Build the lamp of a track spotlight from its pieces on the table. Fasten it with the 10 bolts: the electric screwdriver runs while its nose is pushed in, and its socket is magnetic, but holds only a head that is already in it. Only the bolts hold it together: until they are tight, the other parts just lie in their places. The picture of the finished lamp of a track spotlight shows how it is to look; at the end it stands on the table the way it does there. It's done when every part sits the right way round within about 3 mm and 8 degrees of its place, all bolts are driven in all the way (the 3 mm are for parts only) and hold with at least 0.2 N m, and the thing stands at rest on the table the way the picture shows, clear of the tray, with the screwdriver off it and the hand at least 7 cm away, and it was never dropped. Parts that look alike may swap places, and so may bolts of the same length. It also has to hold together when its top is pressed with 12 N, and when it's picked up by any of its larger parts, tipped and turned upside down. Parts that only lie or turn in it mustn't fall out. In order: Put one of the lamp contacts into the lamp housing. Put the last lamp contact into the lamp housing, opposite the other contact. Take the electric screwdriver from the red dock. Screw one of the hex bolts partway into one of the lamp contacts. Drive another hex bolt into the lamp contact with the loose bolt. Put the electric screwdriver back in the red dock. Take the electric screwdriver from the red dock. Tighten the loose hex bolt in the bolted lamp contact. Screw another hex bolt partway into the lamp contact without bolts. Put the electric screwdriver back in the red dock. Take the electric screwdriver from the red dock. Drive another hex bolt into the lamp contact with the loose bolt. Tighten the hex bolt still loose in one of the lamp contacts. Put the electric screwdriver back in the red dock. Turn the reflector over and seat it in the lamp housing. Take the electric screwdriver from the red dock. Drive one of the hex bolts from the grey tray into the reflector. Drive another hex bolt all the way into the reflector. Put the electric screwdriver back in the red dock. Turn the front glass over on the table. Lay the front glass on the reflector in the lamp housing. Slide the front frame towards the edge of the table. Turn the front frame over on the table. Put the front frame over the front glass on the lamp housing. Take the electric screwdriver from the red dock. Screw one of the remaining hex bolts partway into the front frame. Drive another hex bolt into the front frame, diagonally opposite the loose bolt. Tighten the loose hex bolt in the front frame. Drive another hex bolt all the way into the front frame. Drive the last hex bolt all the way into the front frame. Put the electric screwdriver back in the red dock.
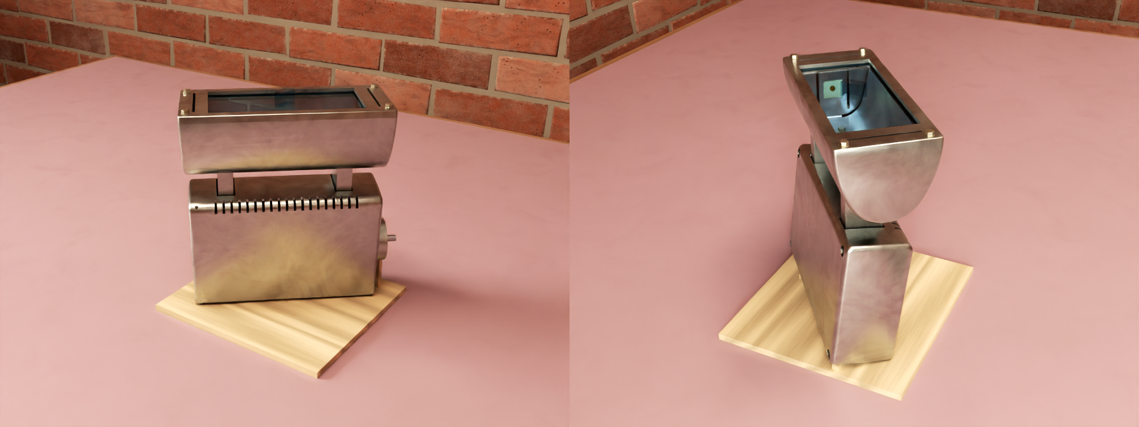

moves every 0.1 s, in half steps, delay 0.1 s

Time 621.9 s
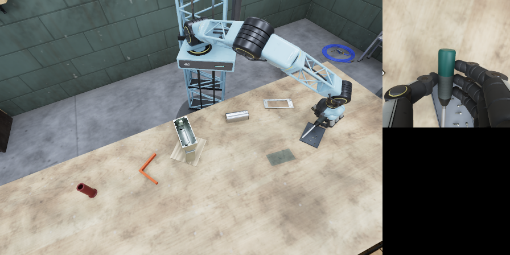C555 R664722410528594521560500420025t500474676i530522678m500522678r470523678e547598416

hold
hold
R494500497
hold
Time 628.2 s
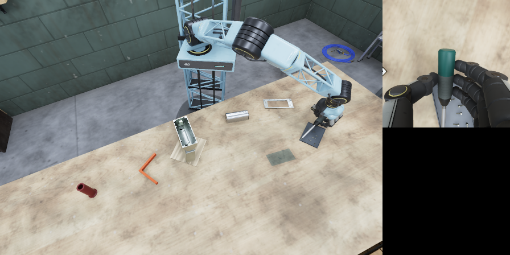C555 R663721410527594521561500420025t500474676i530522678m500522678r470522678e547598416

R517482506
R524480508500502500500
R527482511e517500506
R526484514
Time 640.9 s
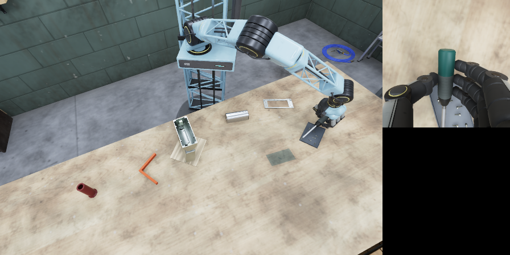C555 R665722410527595519557500418025t500474676i530522678m500522678r470523678e549598418

R493494496502500496500
R493498498501500499500
R493500501500498500500
R491500505500494500500
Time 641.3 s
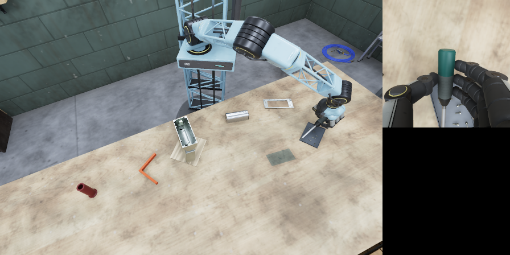C555 R664722409529594520557500418025t500474676i530522678m500522678r470523678e548598417

R490498504500492500500
R490500501
hold
hold
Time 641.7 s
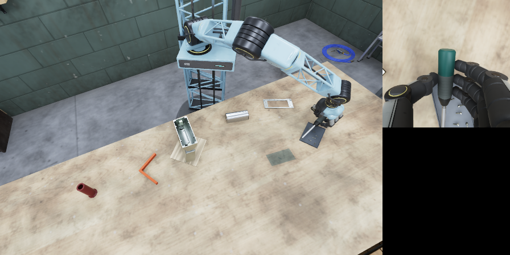C555 R663722410528594521560500420025t500474676i530522678m500522678r470523678e547598416

hold
hold
hold
hold
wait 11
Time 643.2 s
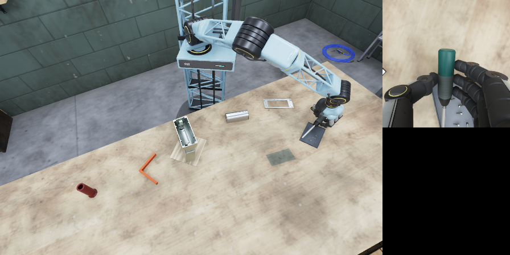C555 R663722410528594521560500420025t500474676i530522678m500522678r470523678e547598416

hold
hold
hold
hold
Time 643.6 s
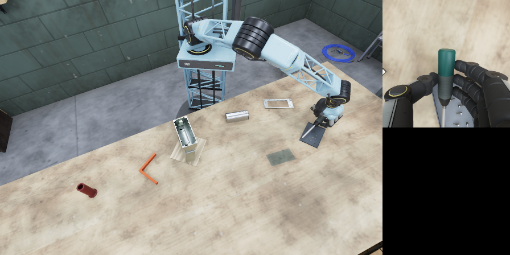C555 R663722410528594521560500420025t500474676i530522678m500522678r470523678e547598416

hold
hold
hold
hold
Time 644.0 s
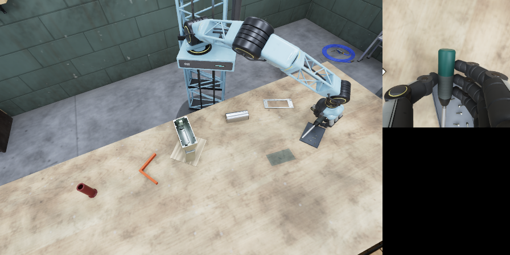C555 R663722410528594521560500420025t500474676i530522678m500522678r470523678e547598416

hold
hold
hold
hold
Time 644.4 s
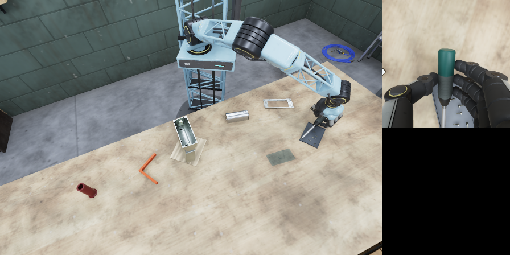C555 R663722410528594521560500420025t500474676i530522678m500522678r470523678e547598416

hold
hold
hold
hold
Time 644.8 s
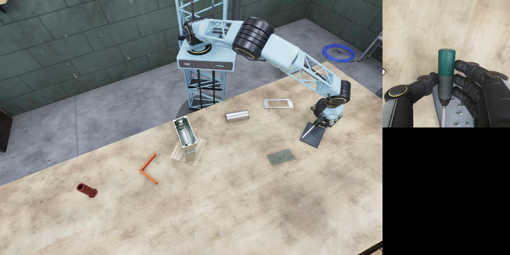C555 R663722410528594521560500420025t500474676i530522678m500522678r470523678e547598416

hold
hold
hold
hold
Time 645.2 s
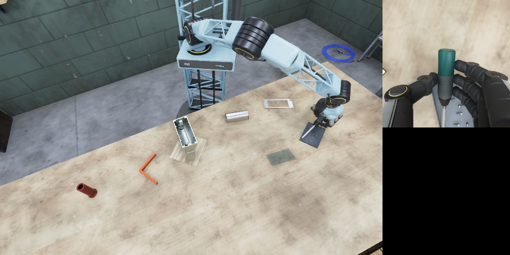C555 R663722410528594521560500420025t500474676i530522678m500522678r470523678e547598416

hold
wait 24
R496498498
R497496500
R500494500
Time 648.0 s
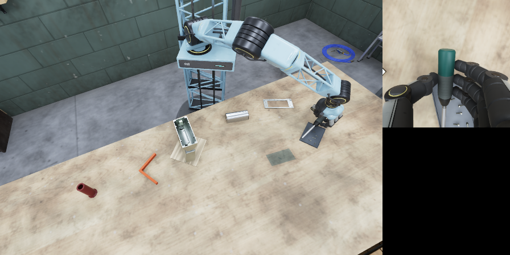C555 R663722410528594521560500420025t500474676i530522678m500522678r470523678e547598416

R503492500r500486495
R510488505
R518484508
R525482509500502500500
